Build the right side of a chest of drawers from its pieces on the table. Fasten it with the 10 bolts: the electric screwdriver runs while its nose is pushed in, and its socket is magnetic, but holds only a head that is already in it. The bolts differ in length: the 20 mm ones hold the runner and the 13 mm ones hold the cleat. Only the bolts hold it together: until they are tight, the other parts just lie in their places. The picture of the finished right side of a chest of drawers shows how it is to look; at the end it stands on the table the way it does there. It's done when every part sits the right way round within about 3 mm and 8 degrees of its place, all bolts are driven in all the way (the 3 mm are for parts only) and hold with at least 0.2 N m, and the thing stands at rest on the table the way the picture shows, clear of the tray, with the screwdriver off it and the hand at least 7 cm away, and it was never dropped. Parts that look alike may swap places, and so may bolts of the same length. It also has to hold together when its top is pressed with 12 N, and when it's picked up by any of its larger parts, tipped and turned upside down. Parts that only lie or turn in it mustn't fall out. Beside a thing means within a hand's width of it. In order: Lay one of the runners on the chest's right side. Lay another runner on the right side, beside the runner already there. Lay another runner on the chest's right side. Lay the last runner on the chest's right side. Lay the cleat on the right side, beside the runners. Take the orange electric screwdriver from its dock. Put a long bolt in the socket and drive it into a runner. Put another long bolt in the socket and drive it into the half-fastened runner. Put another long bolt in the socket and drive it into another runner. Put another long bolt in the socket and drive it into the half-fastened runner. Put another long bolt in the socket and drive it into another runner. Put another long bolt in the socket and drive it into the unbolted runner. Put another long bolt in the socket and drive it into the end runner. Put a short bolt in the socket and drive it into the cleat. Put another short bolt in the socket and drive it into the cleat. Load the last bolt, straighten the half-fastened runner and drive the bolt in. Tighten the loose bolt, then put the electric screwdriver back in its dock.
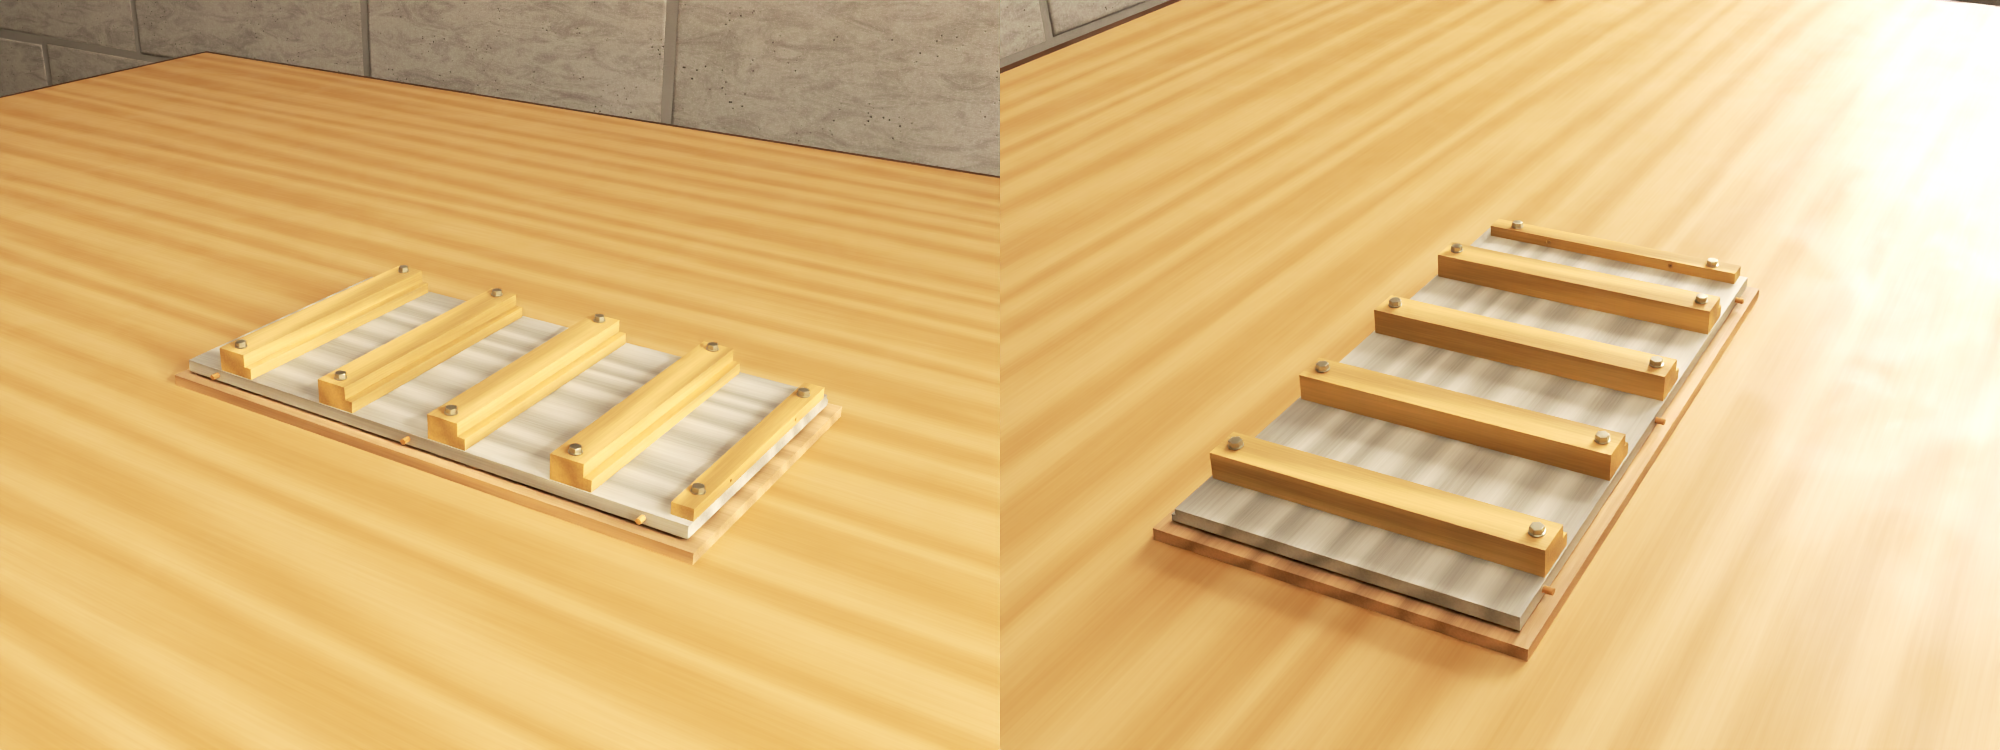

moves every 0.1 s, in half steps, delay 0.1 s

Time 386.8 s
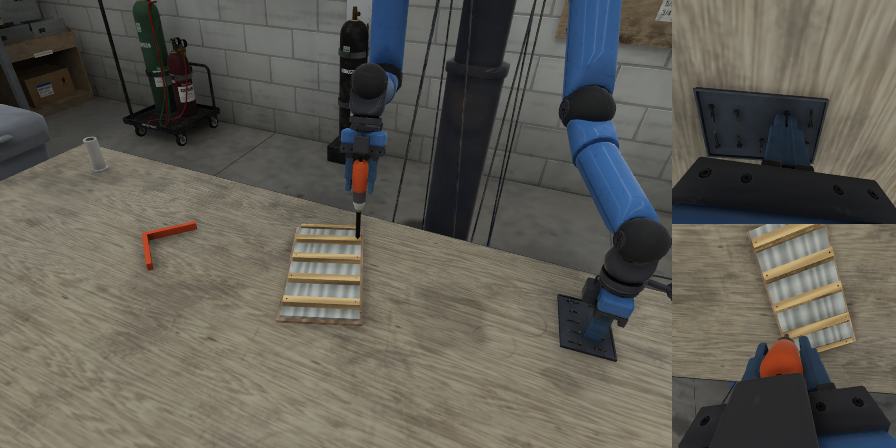C536 R509625457493595468402499519039e529591552 L621665389500600500456501410001e625580463

hold
hold
hold
R500508500
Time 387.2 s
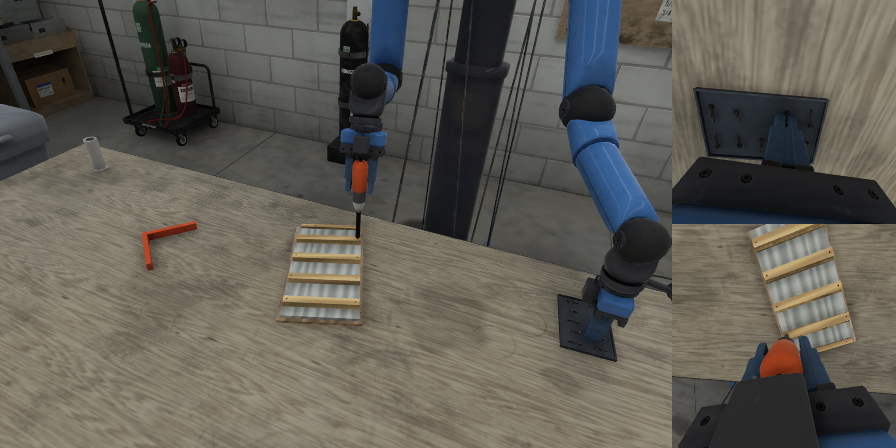C536 R509625457493595468402500519039e529591552 L621665389500600500456501410001e625580463

hold
hold
R498508501
R500508500
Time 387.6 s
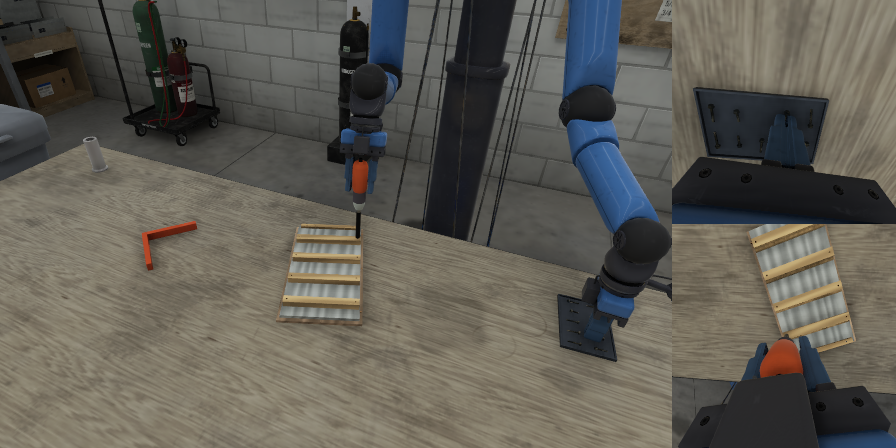C536 R509625457493595468402499519039e529591552 L621665389500600500456501410001e625580463

R500508500
hold
hold
R498508501
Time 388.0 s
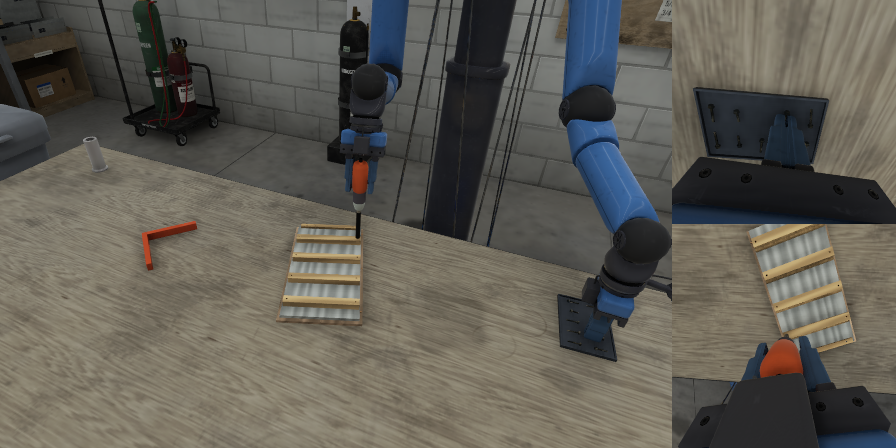C536 R509626457493595468402499519039e529591552 L621665389500600500456501410001e625580463

hold
hold
R500508500
hold
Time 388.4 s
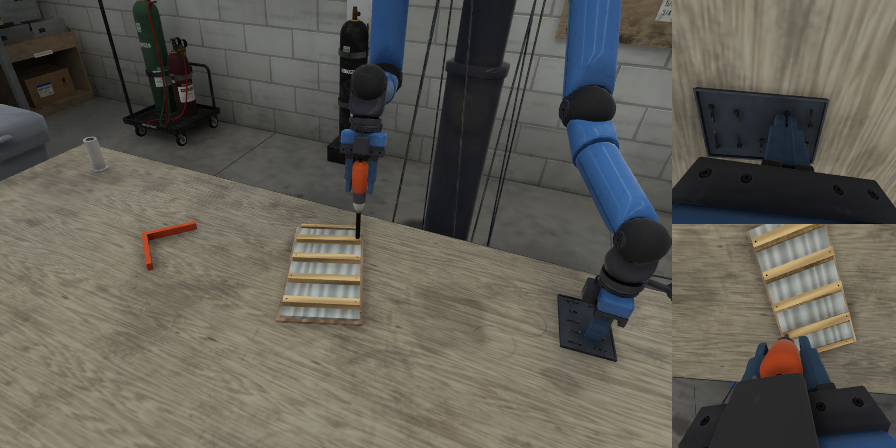C536 R509626457493595468402500519039e529591552 L621665389500600500456501410001e625580463

hold
hold
R498508501
hold
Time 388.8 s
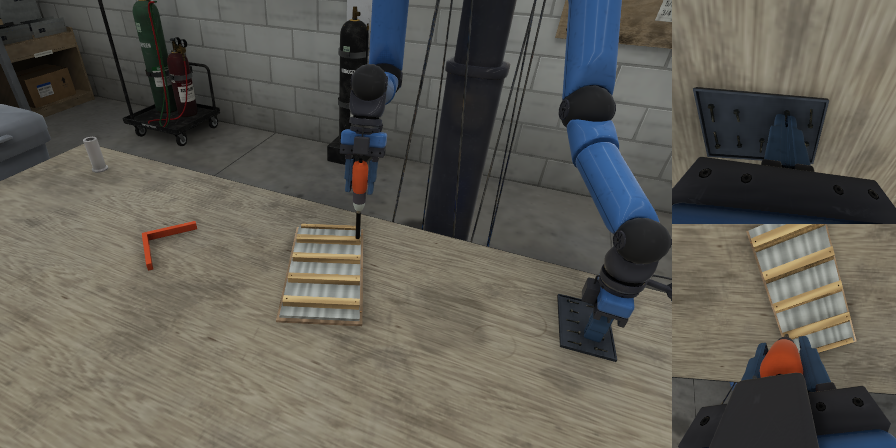C536 R509626457493595468402499519039e529591552 L621665389500600500456501410001e625580463

hold
hold
hold
R499508498
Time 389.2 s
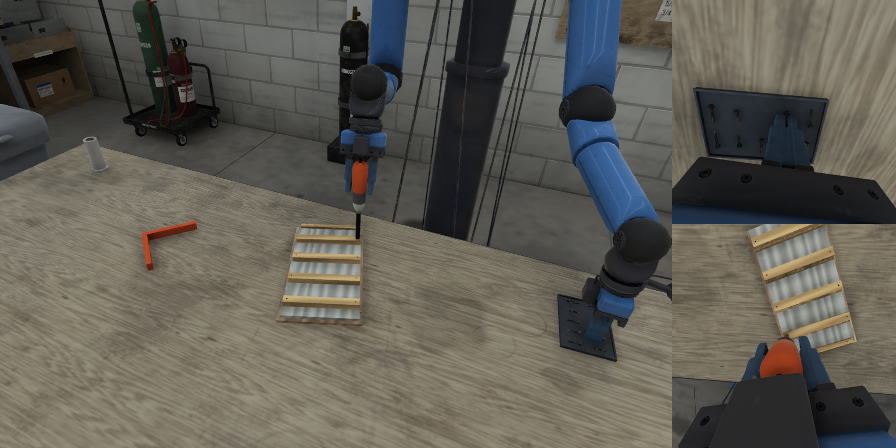C536 R509626457493595468402500519039e529591552 L621665389500600500456501410001e625580463

R500508500
hold
hold
R498508501
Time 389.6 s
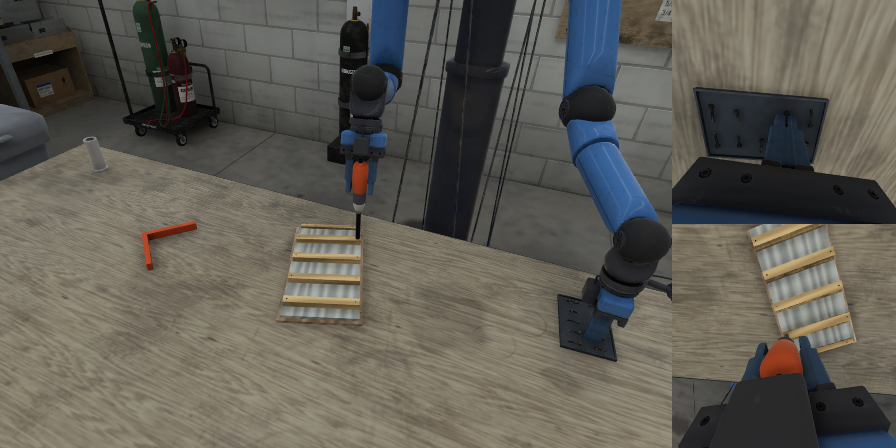C536 R509626457493595468402499518039e529591552 L621665389500600500456501410001e625580463

hold
hold
R500508500
hold
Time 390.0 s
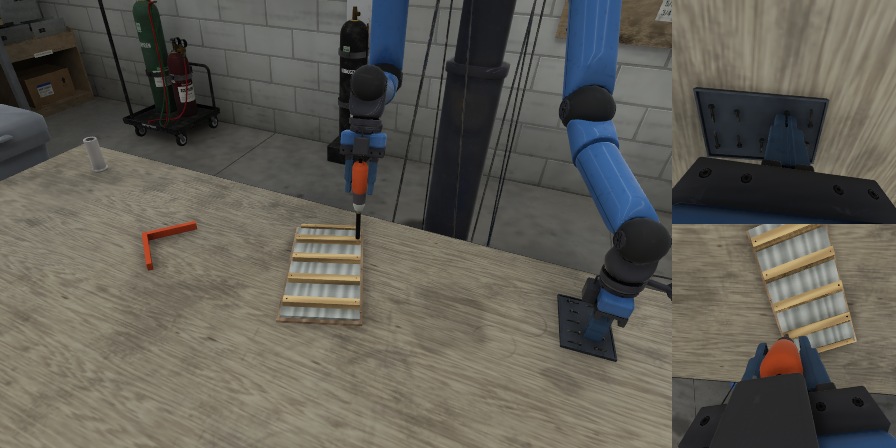C536 R509626457493595468402500519039e529591552 L621665389500600500456501410001e625580463

hold
hold
hold
hold
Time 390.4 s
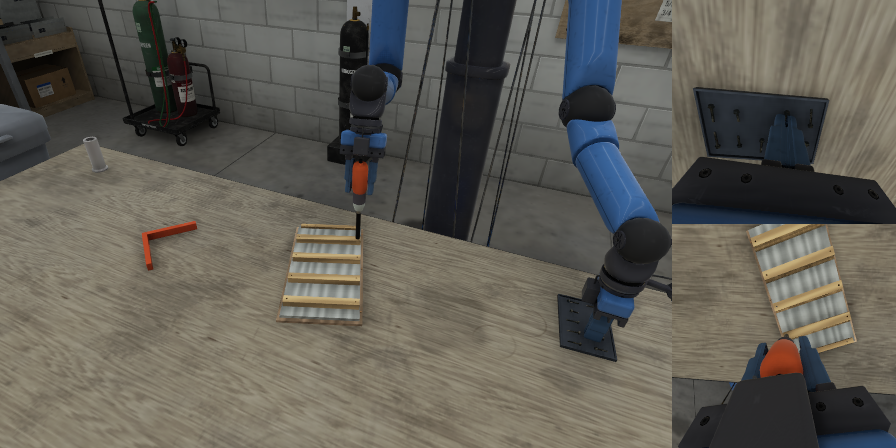C536 R509626457493595468402499519039e529591552 L621665389500600500456501410001e625580463

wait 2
R498506501
R498504501
R498500501
R498500501
R498500501
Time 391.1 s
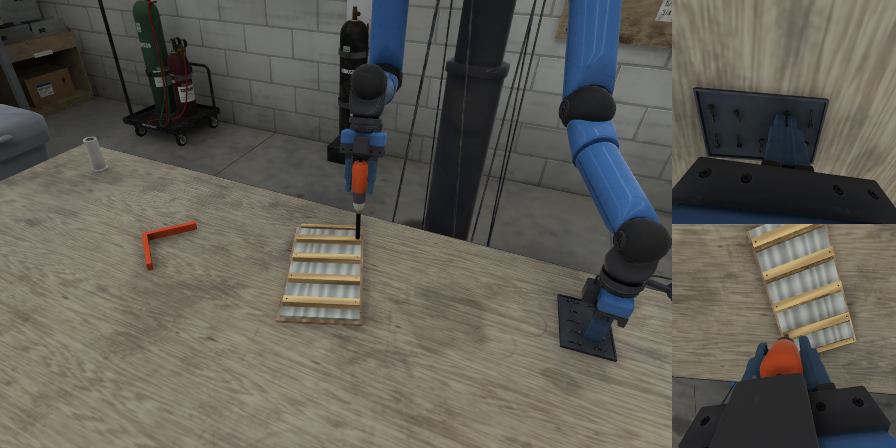C536 R509625457493595468402500519039e529591552 L621665389500600500456501410001e625580463

hold
hold
hold
hold
hold
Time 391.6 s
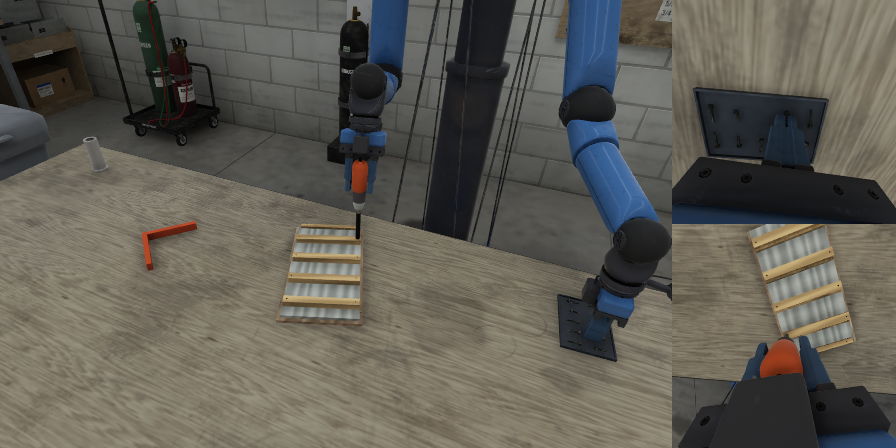C536 R509625457494595468402500519039e529591552 L621665389500600500456501410001e625580463

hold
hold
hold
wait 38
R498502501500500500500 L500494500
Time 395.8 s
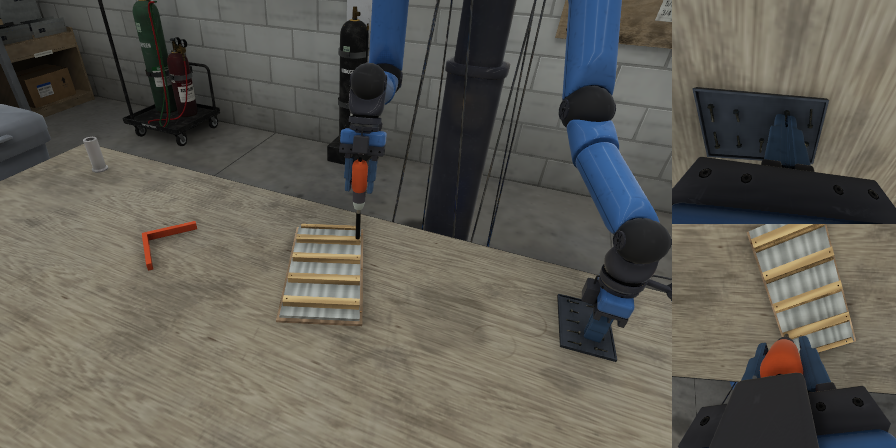C536 R509625457494595468402500519039e529591552 L621665389500600500456501410001e625580463

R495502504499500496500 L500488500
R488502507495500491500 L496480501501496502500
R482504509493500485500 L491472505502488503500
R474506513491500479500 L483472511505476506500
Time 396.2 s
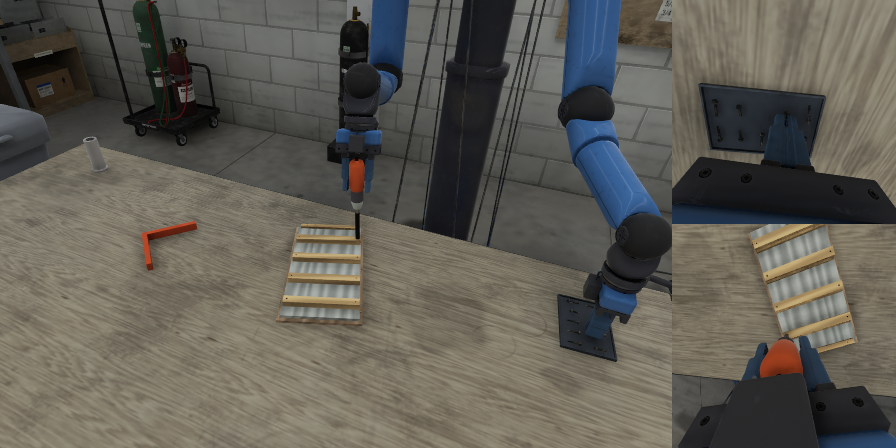C536 R507625458499594466402506519039e529591553 L620662389500600501458501409002e625580464

R470506513489502473500 L474478515507462509500
R468508515489502473500 L465484520511446511500
R468510515489500473500 L460490524515436513500
R468510515487500474500 L457494523517432515500
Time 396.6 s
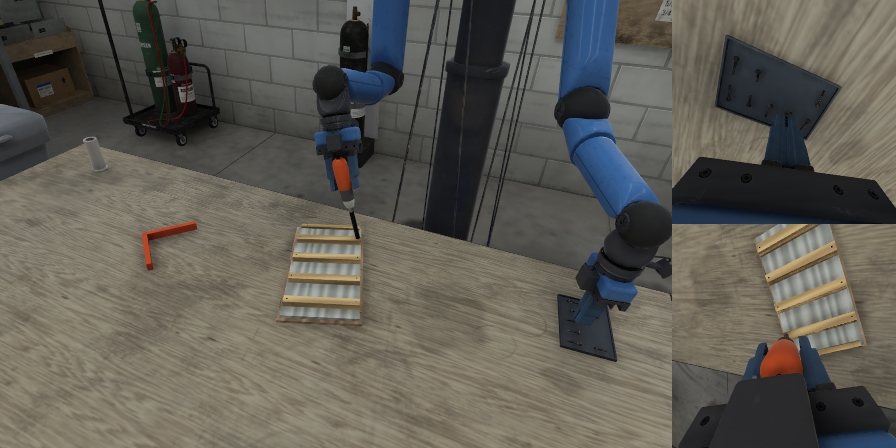C536 R501626461517589457405527518039e530591554 L614657393491599506491505401001e625582467

R471510515490500477500 L456494525520432515500
R476504511492500483500 L457494526523432513500
R483496508496500488500 L457492526524434511500
R494484502 L456492525526434510500
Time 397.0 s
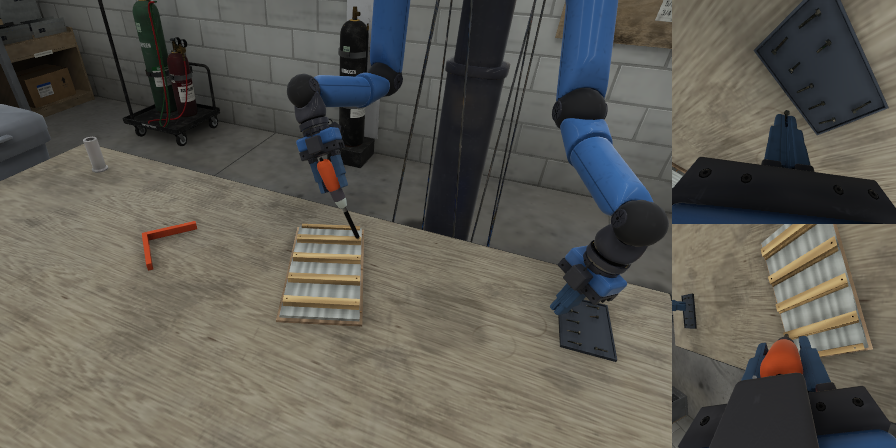C536 R495628464532581451411544515039e529591553 L604656398477596513541521411001e624582468

R505476496499502498500 L456492525530434509500
R522468486500504500500 L457492526532436508500
R537466473502506499500 L457492526533436507500
R555466460502506496500 L458494528538438506500
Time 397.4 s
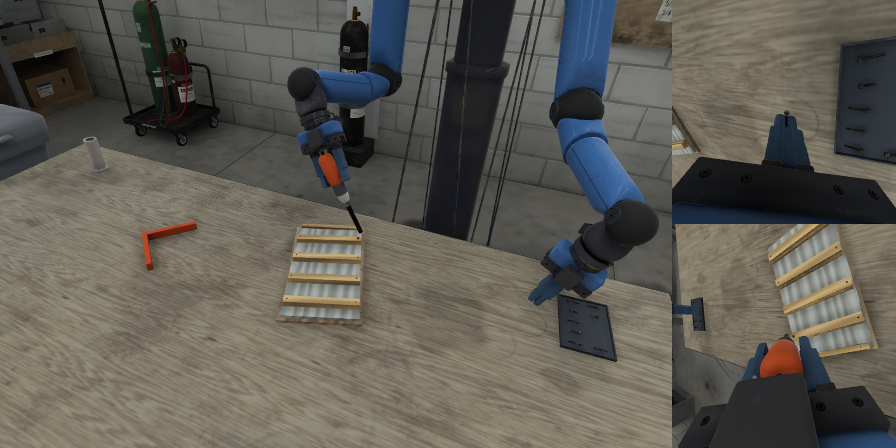C536 R498623462532581450412545517039e529591552 L594654404463591518575541449001e624583470

R567464453503508495500 L458494528539440505500
R573466450503510495500 L459492525541440504500
R576468448502510496500 L457490523542440502500
R578470447502508496500 L456490525545444503500
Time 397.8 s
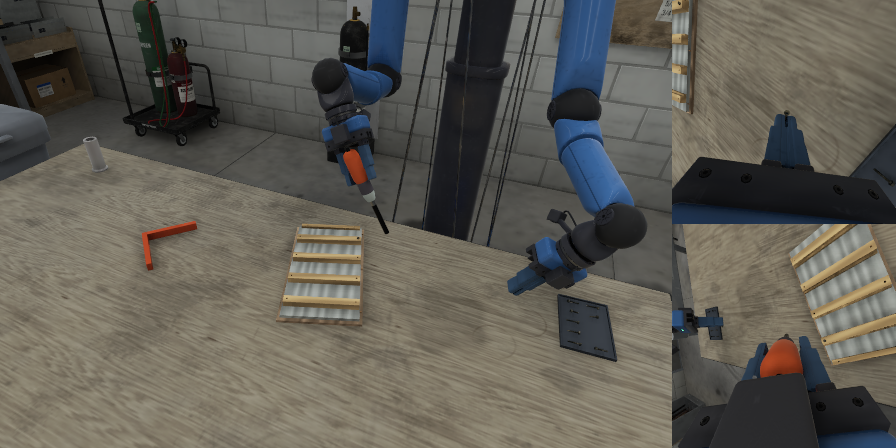C536 R513616451530581450415547524039e528591550 L585653409450583525586551503001e623584472

R577468450502508496500 L457492526547446501500
R577466450502510496500 L459492525548446500500
R575468449503510495500 L459490525550448499500
R567478455503508495500 L457490523553452499500
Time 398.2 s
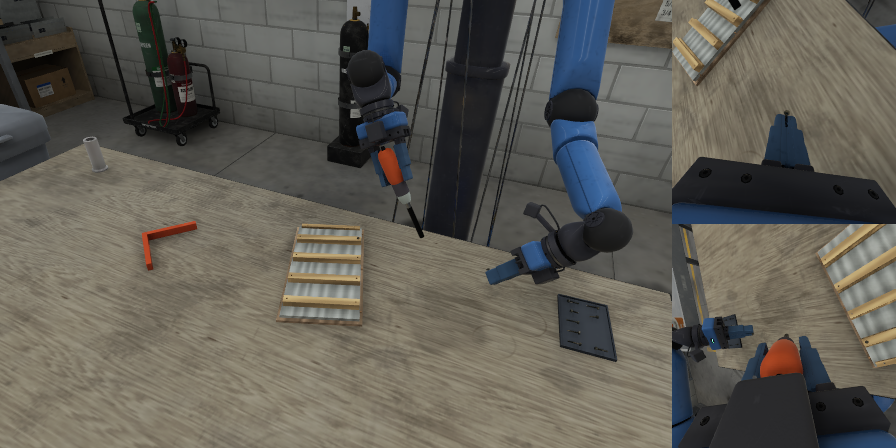C536 R530609439528582450418548532039e527590543 L575651415439573530574540554001e622584473

R560486463503506498500 L457492523554454498500
R547496473502504499500 L462490522549458497500
R532504483 L469490519540466496500
R518508491499502498500 L478494514529478498500
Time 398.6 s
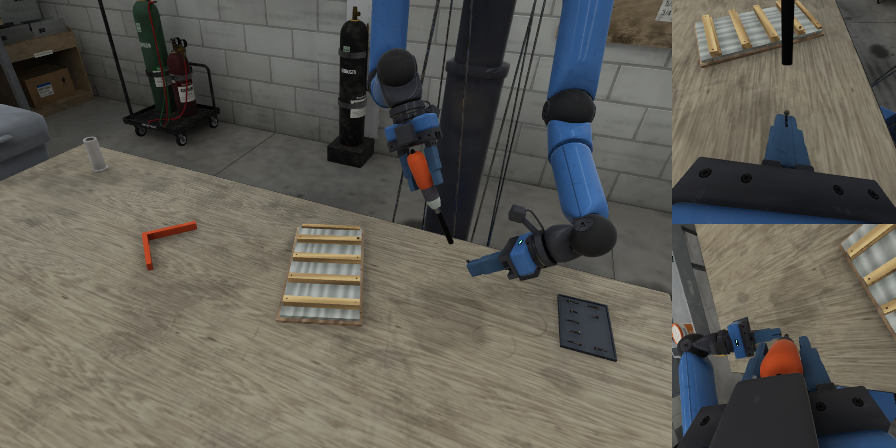C536 R542608431527583451420548536039e529589535 L566649420429562534550511586001e621584473

R508508497 L487496510517486499500
R502506499 L495496504508494501500
R500500500
L499500498500500500500
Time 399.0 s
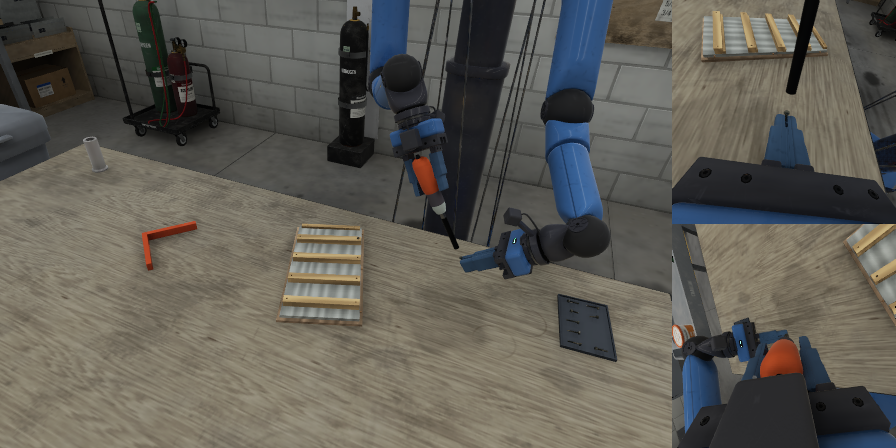C536 R543610430527582450421549537039e529589535 L564648421427558535543500591001e621585474

L500500500
hold
hold
hold
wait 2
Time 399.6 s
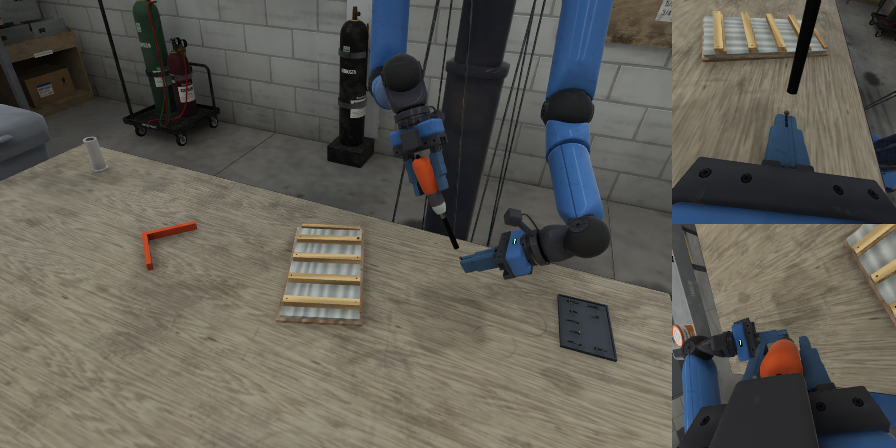C536 R543609430527582450421549537039e529589535 L564649421427559535542500591001e621585474

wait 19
R501502502
R504506499
R508510497
R510514497
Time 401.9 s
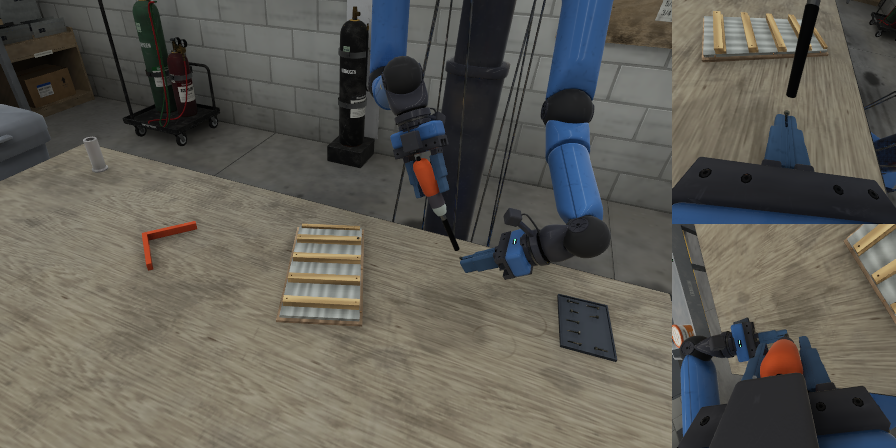C536 R544611430527582450421549537039e529589535 L563648421427559535542500591001e621585474

R509514498
R506512498
R506508498
R506506498
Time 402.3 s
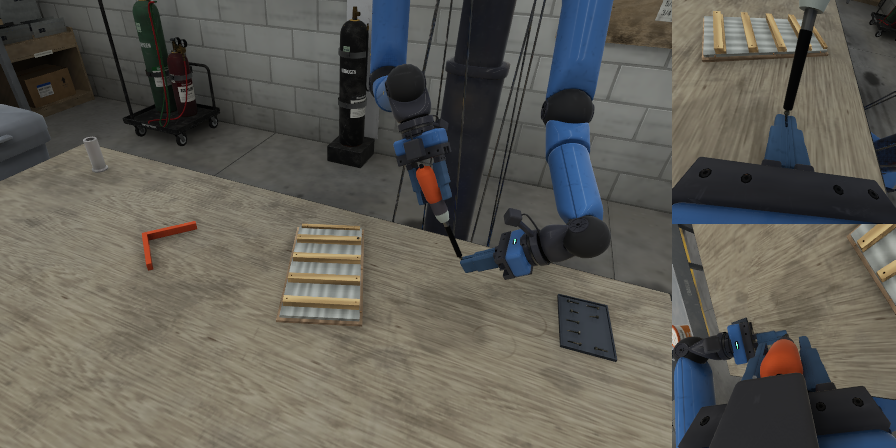C536 R546614429527582450421549537039e530589535 L564649421427559535542500591001e621585474

R506506501
R506506501
R506510501
R504510499
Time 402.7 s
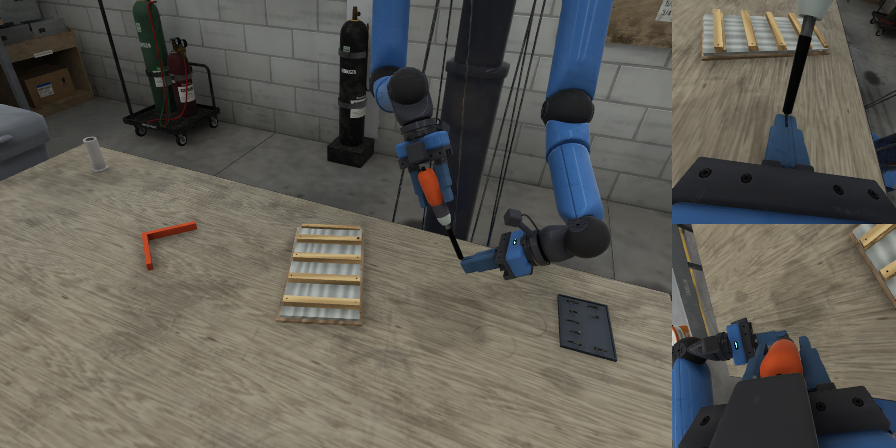C536 R547615429527582450421548537039e530589535 L564649421427559534542500591001e621585474

R504510499
R504510499
R506508501
hold
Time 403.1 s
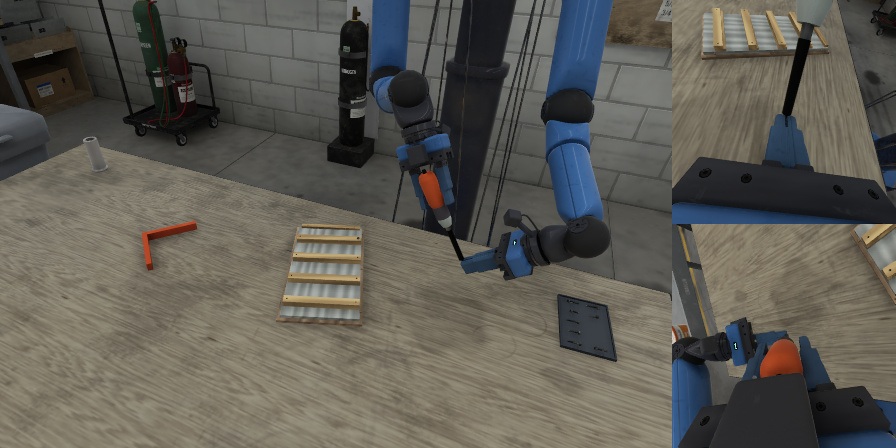C536 R547617429527582450421549537039e530589535 L564649421427559534542500591001e621585474

hold
R501504502
R498502501
R498498501
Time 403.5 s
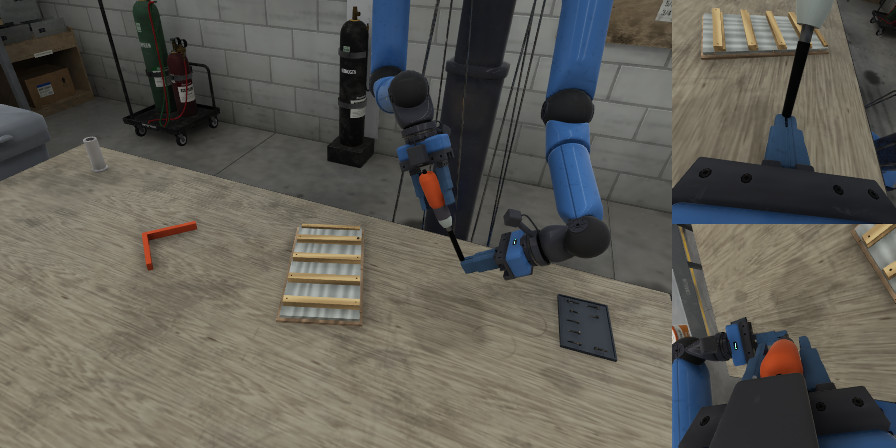C536 R547617429528582450421549537039e530589536 L564649421427559534542500591001e621585474

R498498501
R498498501
hold
hold
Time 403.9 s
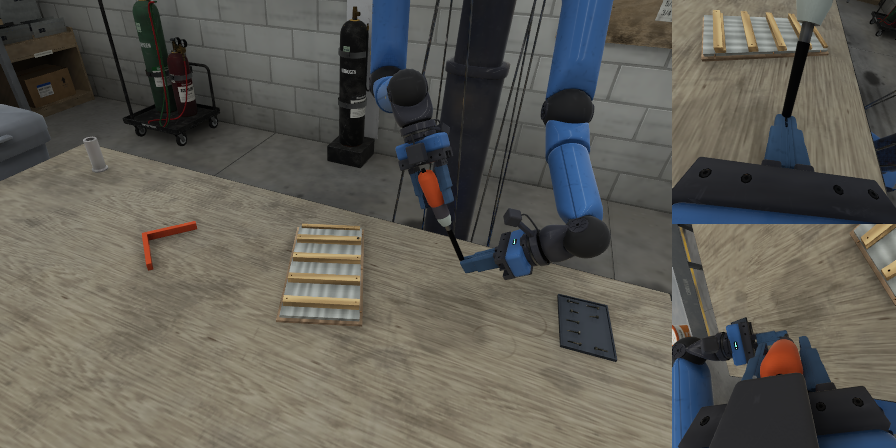C536 R547616429528582450421549537039e530589535 L564649421427559535543500591001e621585474

hold
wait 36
L498498501500500500515
L498498501500500500510
hold
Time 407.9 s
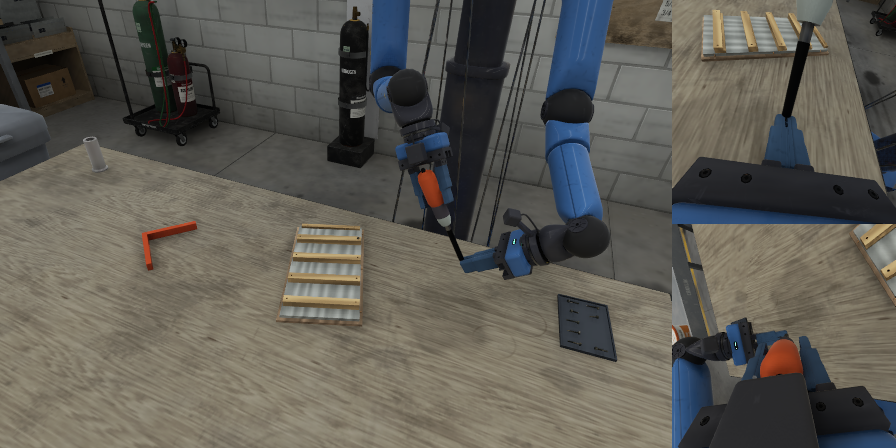C536 R546616429527582450421549537039e530589536 L563649421427559535543500590001e621585474

hold
hold
L501498502
hold
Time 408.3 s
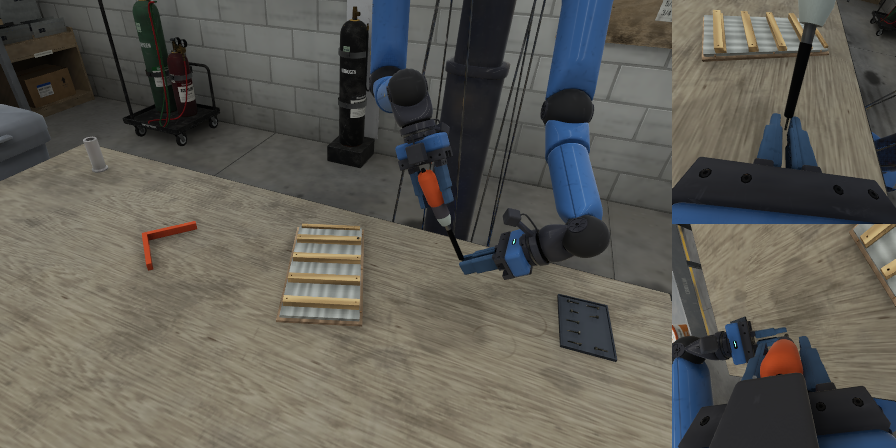C536 R547616429528583451421549537039e530589535 L563649421427559534543500590011e621585474

R500496500 L504498499
R497492502 L512496496
R492486503 L522496493500500497500
R485484507501500502500 L534500491498500491500
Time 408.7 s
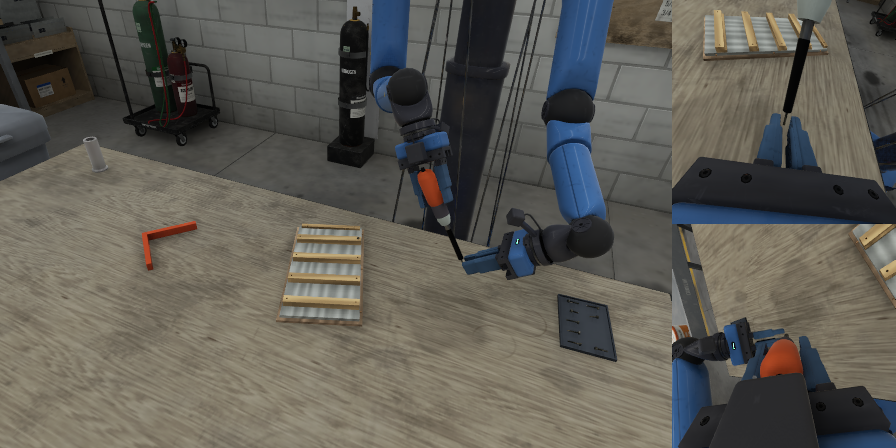C536 R546615429527582450421549537039e530589535 L565648421427559535543500591011e621584474

R473486514501500504500 L553504486495498481500
R456488519503502508500 L572508484494498469500
R435494528506504511500 L589514484494498459500
R419496533507504515500 L603518485492496451500
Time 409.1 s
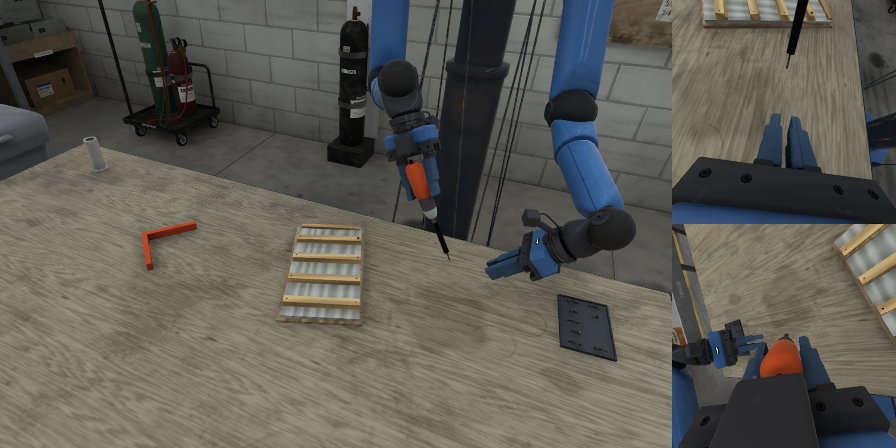C536 R538613432523585452419544539039e529589536 L579649417438572531541495591011e623585475

R412498533508504517500 L609520483489496447500
R409498536509504518500 L609520483488496446500
R408500539509504518500 L608518482487494444500
R408502539509504518500 L602516481486494447500
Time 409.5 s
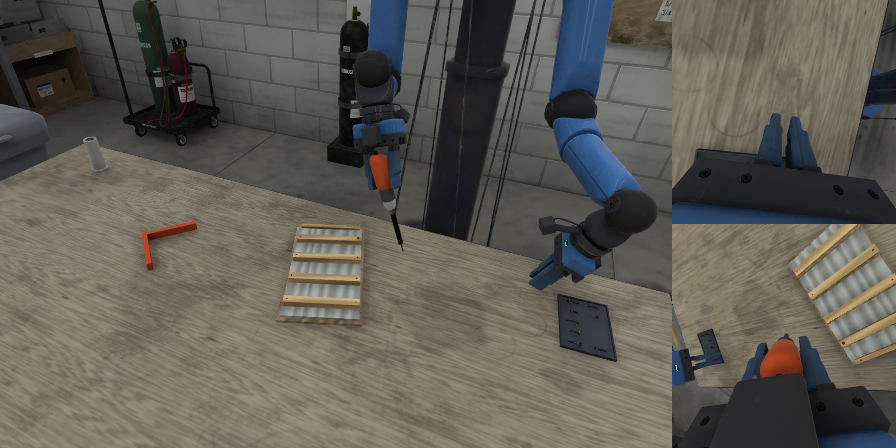C536 R519613440511590457415531543039e527590538 L603654413471593523534488593011e625586478

R407502540509504518500 L592512481487494454500
R404502540509504518500 L577510485489496463500
R404502540509504518500 L555506492490498475500
R407500537509504518500 L533504497493498485500
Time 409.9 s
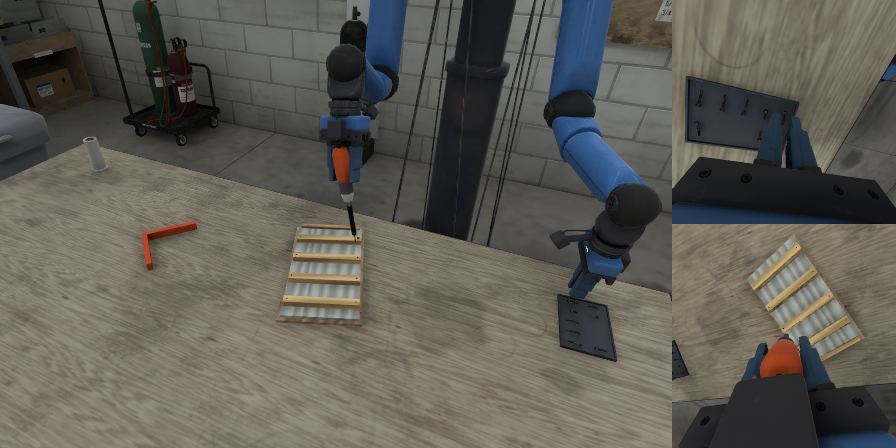C536 R498614449498593464414517547039e525590540 L621656410500599513526487596011e626587481

R411498539509504518500 L514502499498500491500
R420500537508504517500
R434502529507502512500
R454506519506502511500
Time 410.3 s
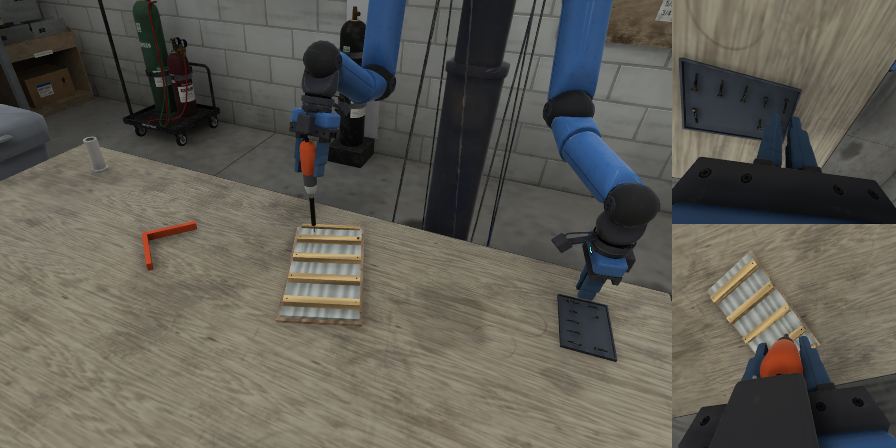C536 R480614457486594470414503550039e523590540 L624657409505599512525487596011e626587481

R473510511
R489510506
R497506502
R501502502
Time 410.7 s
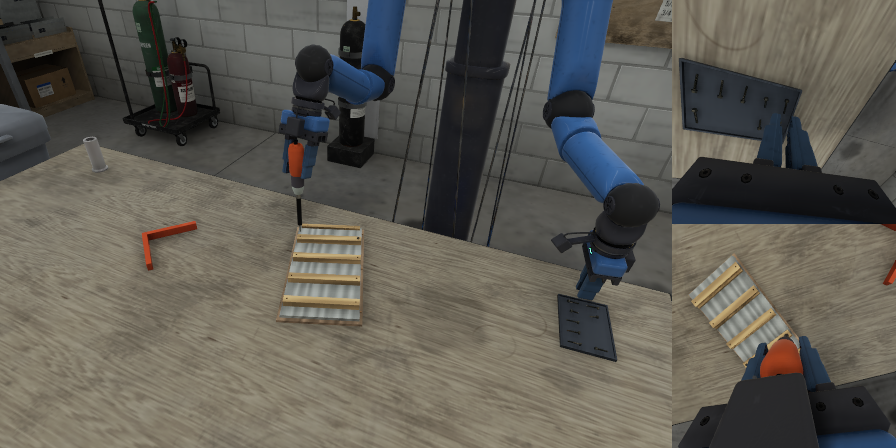C536 R474617459482594472414499551039e522590541 L624657409505599512525487596011e626587481

hold
hold
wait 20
R500500500
R498502501
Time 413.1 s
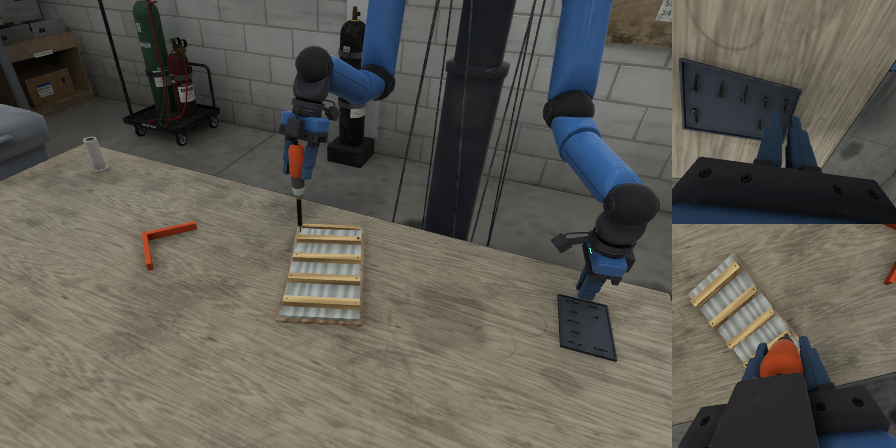C536 R474617459482594472414499551039e523590541 L624657409505599512525487596011e626587482

R498502501
hold
R501500502
R501502502
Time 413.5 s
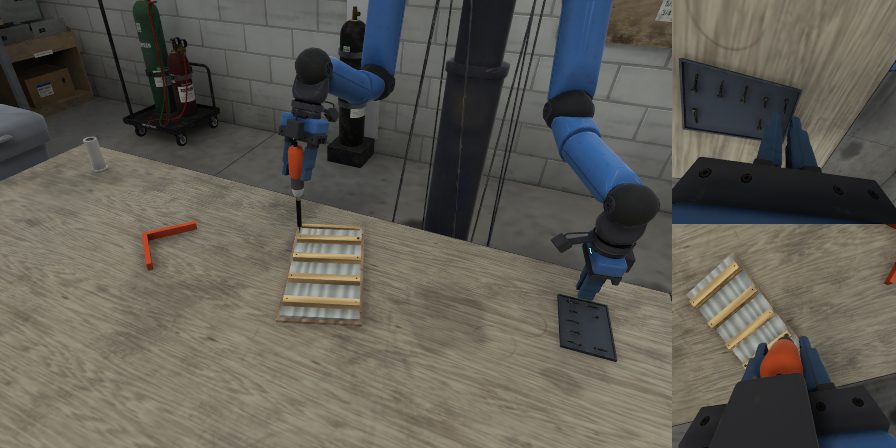C536 R474618459482594472414499551039e523590541 L624657409505599512525487596011e626587482

hold
R500500500
R500502500
hold
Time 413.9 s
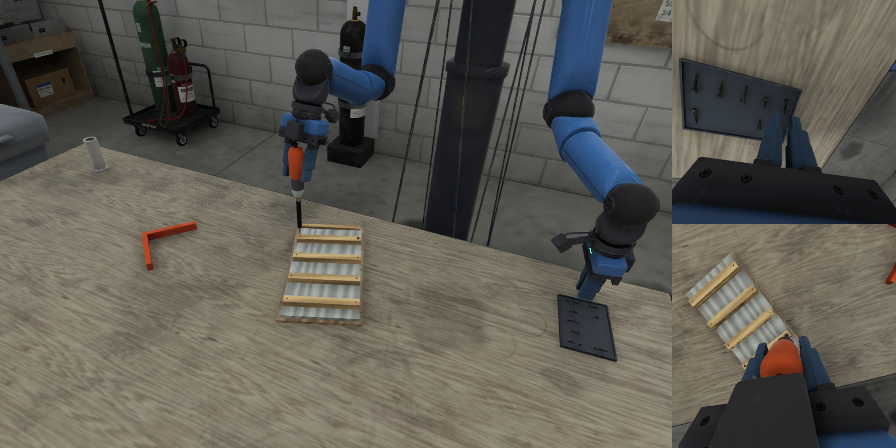C536 R474619460482594472414499551039e523590541 L624657409505599512525487596011e626587482

R501500502
R501502502
hold
R500500500
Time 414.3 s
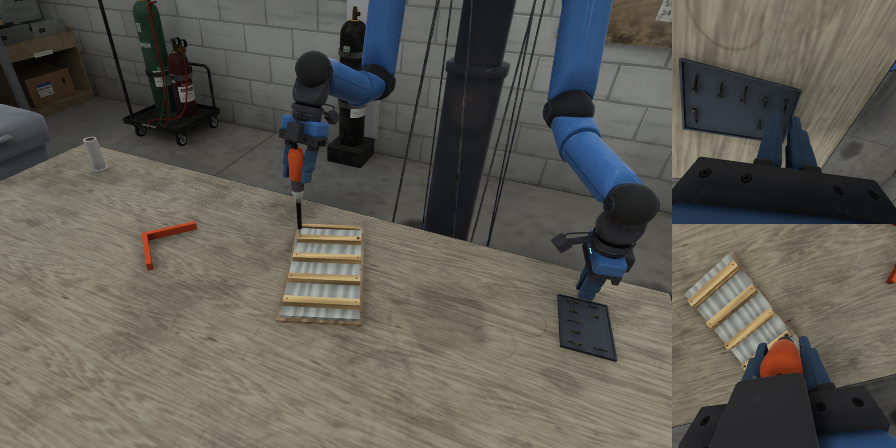C536 R474620460482594472414499551039e523590542 L624657409505599512525487596011e626587482

R500502500
R500502500
R500502503
R500502503
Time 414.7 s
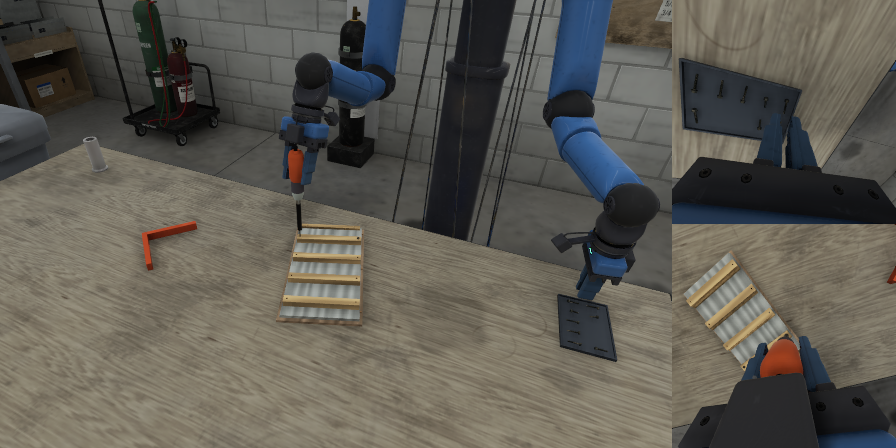C536 R474620459482594472414499551039e523590542 L624657409505599512525487596011e626587482

R500502500
R500500500501500502500
R500500500
hold
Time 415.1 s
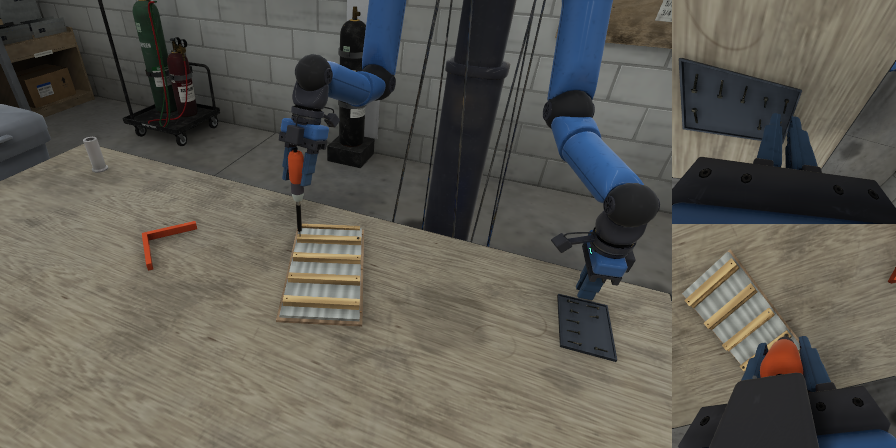C536 R474621460482594472414499551039e523590542 L624657409505599512525487596011e626587482

hold
hold
hold
hold
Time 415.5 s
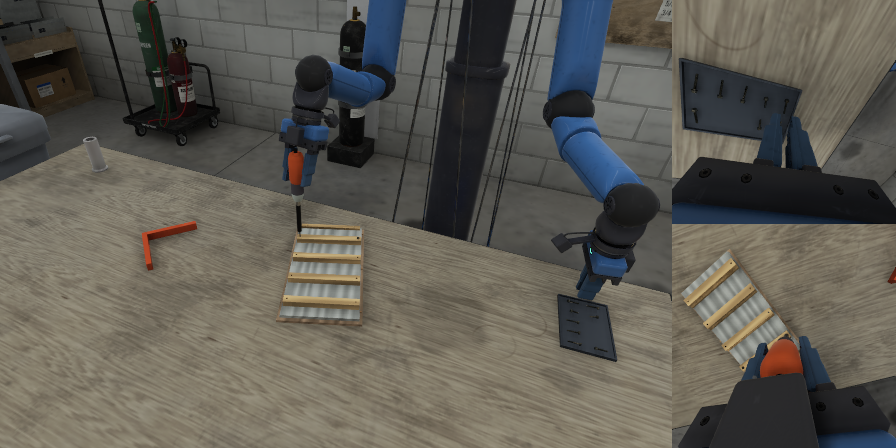C536 R474621459482594472414499551039e523590542 L624657409505599512525487596011e626587482

hold
hold
hold
hold
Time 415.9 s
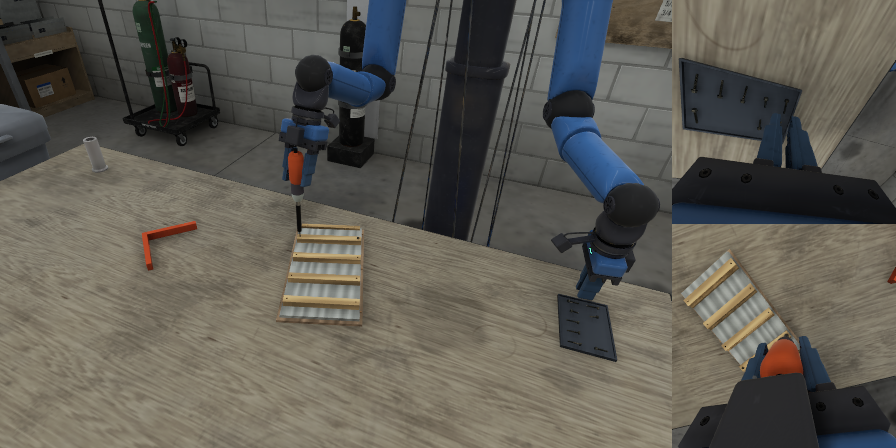C536 R474621460482594472414499551039e523590542 L624657409505599512525487596011e626587482

hold
hold
hold
hold
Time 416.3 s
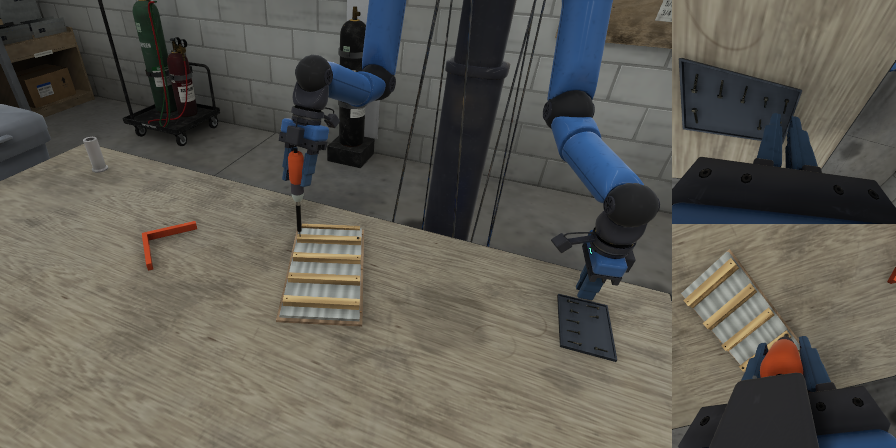C536 R474621460482594472414499551039e523590542 L624657409505599512525487596011e626587482

hold
hold
hold
hold
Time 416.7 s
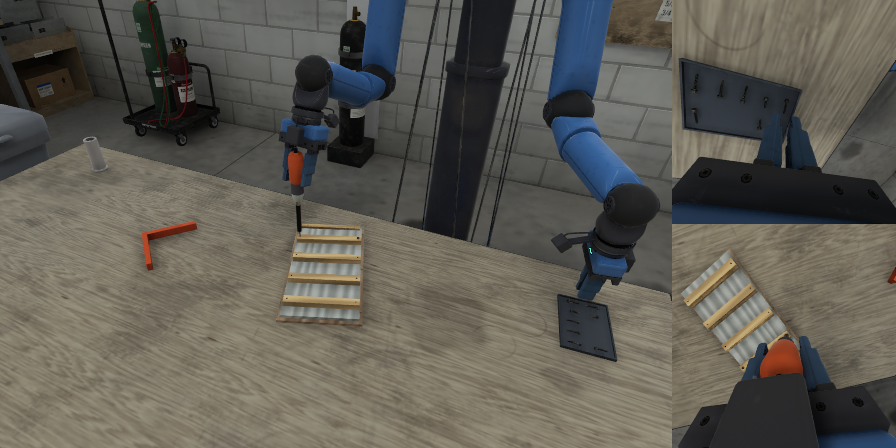C536 R474621460482594472414499551039e523590542 L624657409505599512525487596011e626587482

hold
hold
hold
hold
hold
